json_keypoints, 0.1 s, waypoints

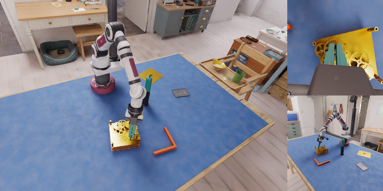R 492 -40 88, 22 -19 -96, -60 -80 2, 3. Camera 864 -286 812, -57 43 -70, 51 85 11
{"arm": {"points": [465.4, -17.7, 203.4, 498.6, -30.9, 88.3, 484.8, -49.4, 88.7]}}

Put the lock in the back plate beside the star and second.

{"arm": {"points": [457.7, -19.1, 202.2, 496.5, -27.6, 88.2, 484.1, -50.1, 88.6]}}
